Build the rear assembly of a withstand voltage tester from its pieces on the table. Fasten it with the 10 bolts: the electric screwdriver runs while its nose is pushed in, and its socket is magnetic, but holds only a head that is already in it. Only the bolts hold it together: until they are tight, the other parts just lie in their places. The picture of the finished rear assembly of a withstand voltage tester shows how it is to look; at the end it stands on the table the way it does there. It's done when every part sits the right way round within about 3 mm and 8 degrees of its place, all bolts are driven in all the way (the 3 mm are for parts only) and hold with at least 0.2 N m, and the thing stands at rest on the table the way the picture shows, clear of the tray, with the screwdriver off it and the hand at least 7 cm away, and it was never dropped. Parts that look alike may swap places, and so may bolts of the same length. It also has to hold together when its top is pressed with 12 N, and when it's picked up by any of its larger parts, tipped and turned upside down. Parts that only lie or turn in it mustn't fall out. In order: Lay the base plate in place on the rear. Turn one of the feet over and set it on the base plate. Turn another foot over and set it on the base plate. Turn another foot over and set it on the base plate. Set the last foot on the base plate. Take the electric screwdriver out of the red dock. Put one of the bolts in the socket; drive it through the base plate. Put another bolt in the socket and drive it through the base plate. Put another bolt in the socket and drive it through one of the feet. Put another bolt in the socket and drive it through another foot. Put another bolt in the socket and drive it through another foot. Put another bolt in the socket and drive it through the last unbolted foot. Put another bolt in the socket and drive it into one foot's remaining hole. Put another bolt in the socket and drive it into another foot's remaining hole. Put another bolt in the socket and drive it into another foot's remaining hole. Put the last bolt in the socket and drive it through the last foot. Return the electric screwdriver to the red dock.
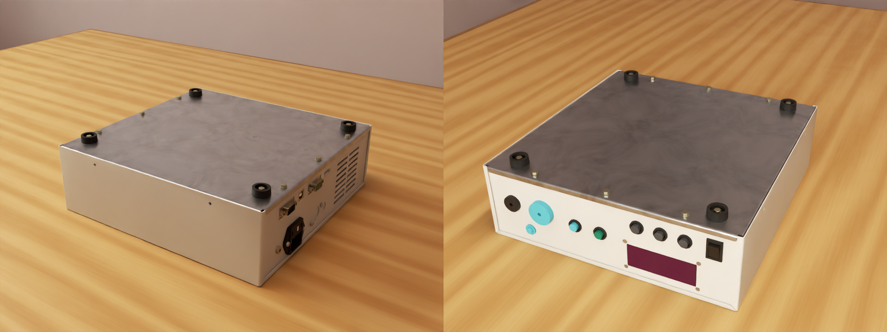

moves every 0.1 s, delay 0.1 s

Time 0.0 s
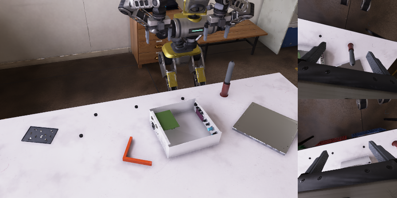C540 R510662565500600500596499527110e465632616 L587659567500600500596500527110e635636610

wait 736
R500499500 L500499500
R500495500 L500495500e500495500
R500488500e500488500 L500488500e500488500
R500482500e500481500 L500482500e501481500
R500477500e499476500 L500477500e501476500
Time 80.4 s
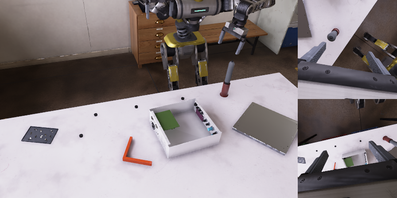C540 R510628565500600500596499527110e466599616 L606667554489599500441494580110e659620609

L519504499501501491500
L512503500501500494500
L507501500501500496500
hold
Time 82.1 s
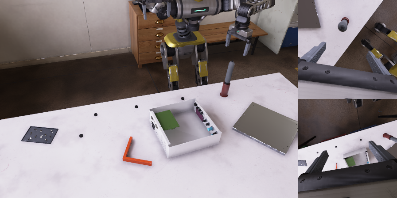C540 R505628564509600499598492516110e462603618 L614669554502600502442500581110e658621608

R478506496501513490500
R477508495501514488500e484521509
R476512494501515487500
R476514494502515486500e483527508
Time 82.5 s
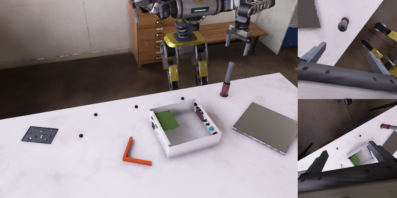C540 R496631562523597498597477497110e454612622 L613669554502600502442500581110e658621608

R478519493504515485500
R481523491505515484500e486533502
R486527489506514484500
R492529487508513483500e491538494
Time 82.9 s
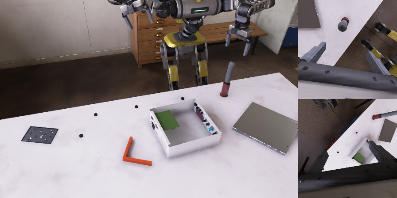C540 R486642558548588496583453471110e448628623 L613669554502600502442500581110e658621608

R500532484510511483500
R508533482511509484500e498539483
R518533480511507485500e502541478
R527531478512505486500e508537473
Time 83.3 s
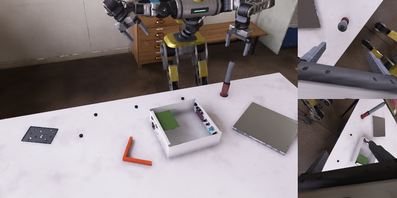C540 R488654551566575500566442453110e447645615 L613669554502600502442500581110e658621608

R536528477513502488500e513531468 Le501502499
R546524477513500491500e518524464
R558520476514498493500e524521457
R562514479512496496500e528511458
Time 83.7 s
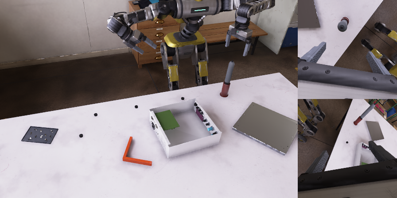C540 R506666541577562513556443440110e455656600 L613669554502600502441500581110e659621608

R560511484511496500500e530505461
R558511486510496505500e532497462
R552514486508497509500e533493465
R545515486507499513500e534488469
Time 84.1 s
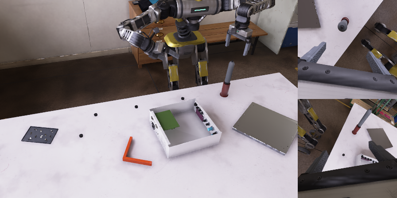C540 R532672535574561528562456435110e470656583 L614669554502600502441500581110e659621608

R537516486505500516500e534483473
R531515486503501518500e533480477 Le500502501
R526512486501502519500e532478480
R521507486498503519500e531477484
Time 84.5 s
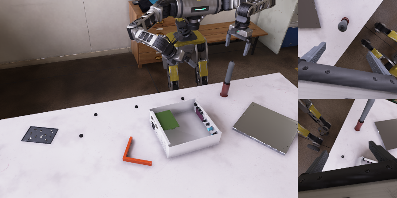C540 R549679528553578533571480432110e485648572 L614669554502600502441500581110e659621608

R516503486496504519500e530474488 Le500500500
R511501485495505519500
R506497483493505518500e527476494
R503492483492505517500
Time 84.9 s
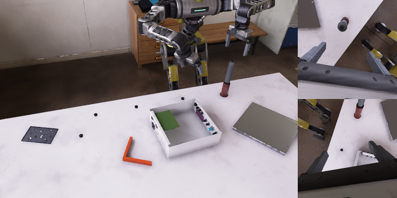C540 R554679522534591526570494429110e498637568 L614669554502600502441500581110e659621608

R500489484492506516500e523475499
R499488485492506514500
R498487486491505513500e517480502
R497488488492504511500
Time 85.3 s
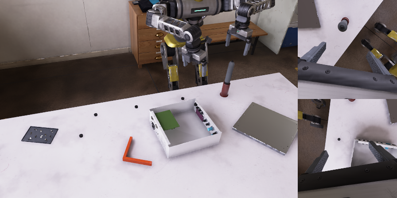C540 R554675515513598512564501423110e507628568 L613669554502600502442500581110e659621608

R497487489493504509500e513485503
R497489491494504507500
R498491493495503505500
R498494496497501503500
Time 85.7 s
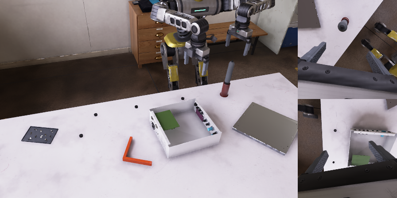C540 R553670511501600501559500419110e512623569 L613669554502600502442500581110e659621608

hold
R500499500500500501500
R500500500
hold
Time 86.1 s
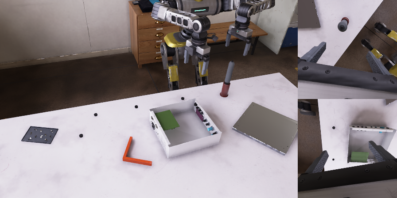C540 R553668510498600499559501419110e513622569 L614669554502600502442500581110e659621608

hold
hold
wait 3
R501500500 L501500500 B506500504
R505500499 L504500502500499500500 B518500511
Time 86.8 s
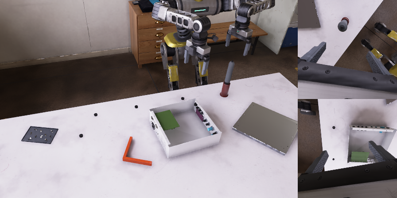C540 R554668510498600499559500419110e513622568 L614668554502600502441500581110e659621608

R513501497500498500500 L509501502500498500500 B531501519
R517502497500497500500 L513502502500497500500 B542501526
R517501498500497500500 L512501504500497500500 B551501532
R515500499500497500500 L509500504500497500500 B558502535
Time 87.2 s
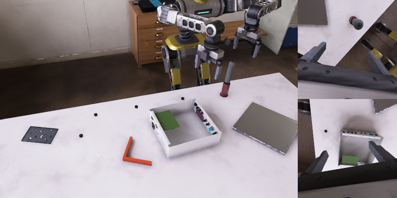C540 R577668492499600499568500426110e532623548 L632669543502600501432501574110e672621601

R512501499500497500500 L508501503 B561502537
R508500500 L506501503501498500500 B561502538
R503500501 B558502536
R499500501 L499499500500500500500 B552502532
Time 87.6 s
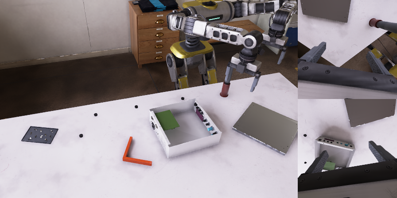C540 R605668472499600499577500436110e558624520 L654669529502600502423500564110e689621589

R495500500500501500500 L497499498500501500500 B543501527
R490498499500502500500 L494499497500502500500 B532501520
R486498499500503500500 L491499495500503500500 B519500512
R483499498500503500500 L489499494500503500500 B507500505
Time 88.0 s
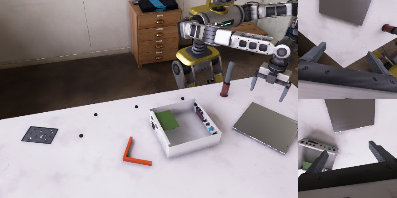C540 R623669457498600499580501439110e569623504 L668669517501600503420499560110e697621581

R483499498499503499500 L489499494499503500500
R486499499 L491499495499503500500
R492500499500501500500 L495500496
R497501499
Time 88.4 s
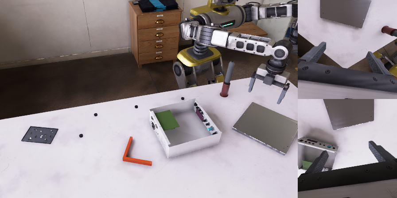C540 R617668457499600498578499437110e562622503 L664668515501600502423500563110e694621578

hold
L500500500
hold
hold
hold
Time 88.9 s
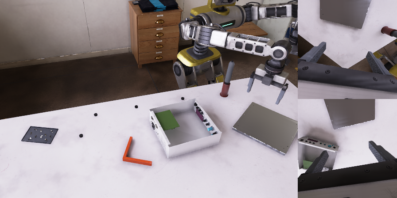C540 R617669456499600499578500437110e562622503 L664669514501600502423500563110e694621578

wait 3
R500500500500500500474 L500500500500500500474
R500503499 L500503499
R500507499 L500507499
R500517499 L500517499
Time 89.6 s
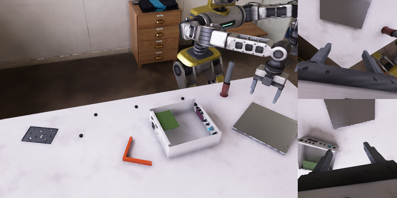C540 R617670456499600499578500437084e562623503 L664670514501600502423500563084e694622578

R500528499 L501528499
R501540498 L501540498
R502548499 L500548498
R501552500 L499551498
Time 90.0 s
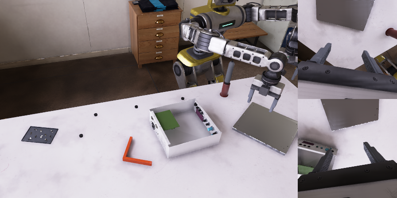C540 R617686456499600499578500437084e561630500 L664687513501600502422500563084e696630577

R501553501 L499551499
R500552501 L500551500
R499551501 L502551500
R498546500 L502547500
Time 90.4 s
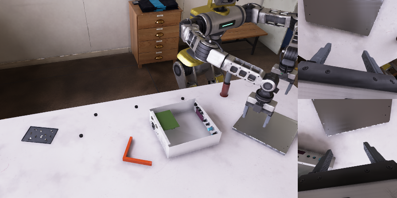C540 R617710456499600499578500437084e561641499 L665709513501600502423500563084e697641575

R499540499 L501541500
R500529499 L500530501
R500518500 L500518501
R500508500 L500508500
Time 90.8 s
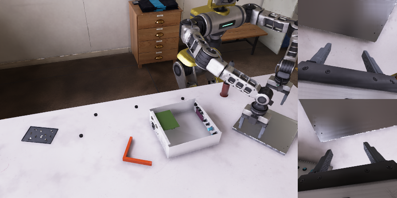C540 R617723456499600499577500437084e563648499 L665723513501600502423500563084e696648574

R500503500 L500503500
hold
hold
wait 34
R500502500 L500502500
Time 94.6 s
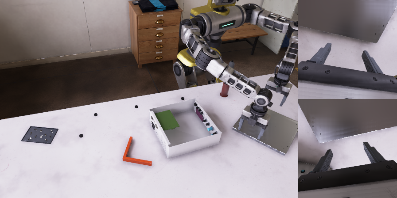C540 R617724456499600499577500437084e563649499 L665724513501600502423500563084e696649574

R501505499 L500505499
R503510498 L501511497
R506515497 L502517495
R506518497 L501519494
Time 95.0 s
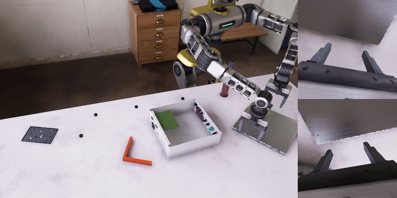C540 R618728455499600499577500437084e566652499 L665728512501600502422500563084e695652573

R505517499 L501517495
R503513500 L499514497e494505496
R502510500 L499510498
R501507500 L498506499
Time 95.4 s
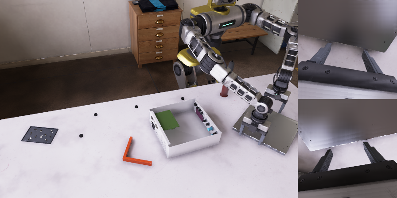C540 R620734455499600499577500437084e570656501 L665735510501600502422500563084e692654571

R502504501 L498503498
R503501502 L497500497
R503500504 L496500496
R503500505 L496500496
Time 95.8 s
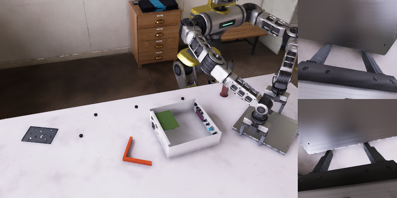C540 R621735456499600498577500437084e570656501 L664735510502600503423500563084e691655570

R504500505 L495500494
R505500507 L494500493
R507500508 L493500491
R508500508 L492500490
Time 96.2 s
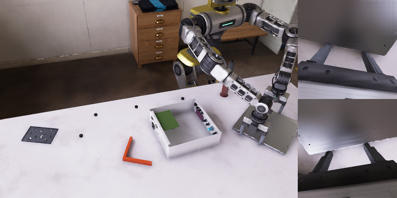C540 R621735456497600496577500436084e570656501 L664736509503600504423499564084e690656569

hold
R509501509
hold
hold
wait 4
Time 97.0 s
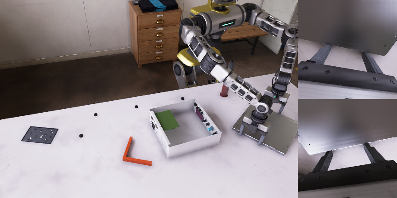C540 R620735455497600496577500436084e570656501 L664736509503600505423499564084e689656569

hold
R509501510503500498500
R509501512503501498500 L494500492497501502500
R509501515503503498500 L496499492497502502500
R509500518503504498500 L498499494497503502500
R509500522503506498500 L501499495497505503500
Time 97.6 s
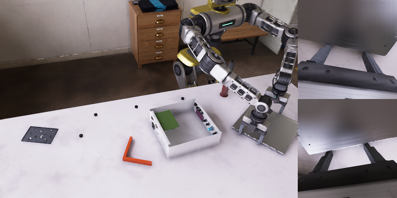C540 R620735457496600496575500434084e568655500 L665736509503600505425499566084e689656569

R510500525503508497500 L503498495497507502500
R510500529503509497500 L505498496497509502500
R510499532503511497500e493489497 L507498497497511502500
R511498534503512497500 L508497497497512503500
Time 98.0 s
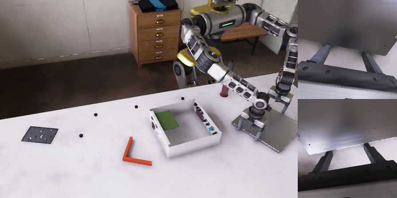C540 R619735466496600496563500423084e564651499 L672736510504600504436499577084e693656572

R511498534503513497500 L507497496497512503500
R512498534502513497500 L506497495497513502500
R512498534502514497500 L505497495498513502500
R513498535503514497500 L505497496498513503500
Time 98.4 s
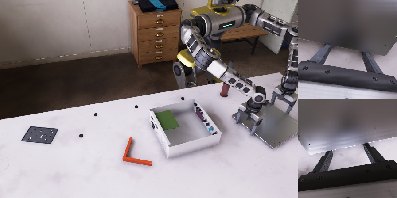C540 R619735478495600497547500412084e561648498 L680736511505600503452499588084e696656574

R513497533503513497500 L502497496498513503500
R513497532502514497500 L501497495498513503500
R515497533502514496500 L501497495498514503500e501497501
R516498534502515496500 L501498496499514504500
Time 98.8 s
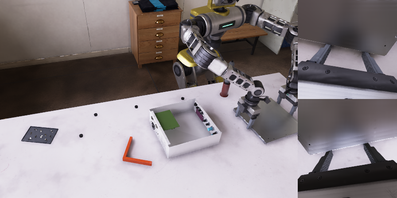C540 R620735488494600498532500405084e561645498 L686735511505600502468500595084e698655576

R517498534501515497500 L500498495499514504500
R518498532501515497500 L498499495499514503500
R518498532502515496500 L497498495499514503500
R519498531502515496500 L496499496499514504500
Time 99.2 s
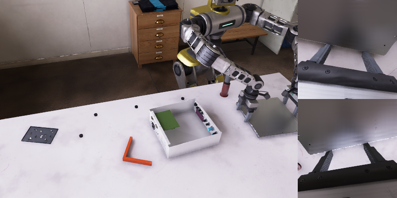C540 R623735500494600499513500401084e564643499 L692735510506600501487499599084e698656576

R521498530501515496500 L496499496499515504500
R522498530501515496500 L496499496500515504500
R523499529501515496500 L494499496500515504500
R522499527500515496500 L492500497500514504500
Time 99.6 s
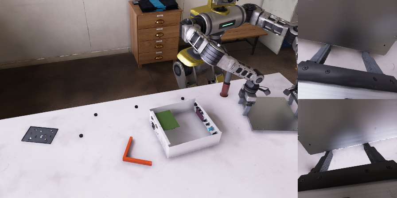C540 R627735513493600500493500400084e570643500 L696735508506600500507499600084e698656576

R523500526500515495500 L491500496500514504500
R524499525500515495500 L491500497500515504500
R524498525500516496500 L490500497501515504500
R524498522499515496500 L489500498501514504500
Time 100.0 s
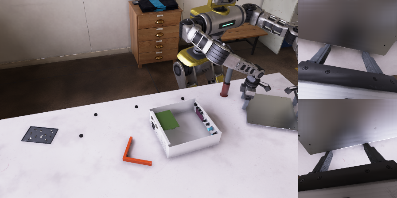C540 R633735526493600502471500404084e577644503 L699735506506600498529500596084e697657576

R523498518499513496500 L488500499501513504500
R522498514499512496500 L488501500502511504500
R522499512499511496500 L488502500502510504500
R520500509499510496500 L488502502502509504500
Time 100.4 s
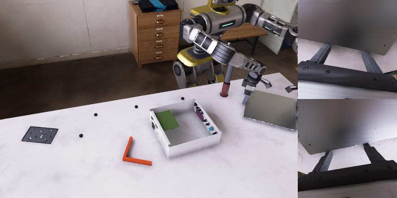C540 R637735534493600503459500409084e584645506 L700735505506600498541500591084e697657575

R518500506498508495500 L487501502502508504500
R516500501498506496500 L487501503502506504500
R514500498498505496500 L487502503502504504500
R513501496
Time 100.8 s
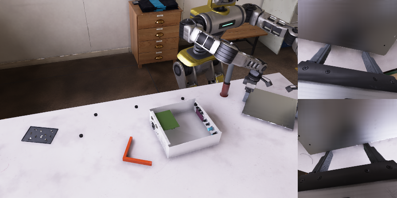C540 R639735537494600503452500412084e586646507 L700735505506600497548500588084e696658575

hold
L486502504
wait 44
L488502503
L489502502
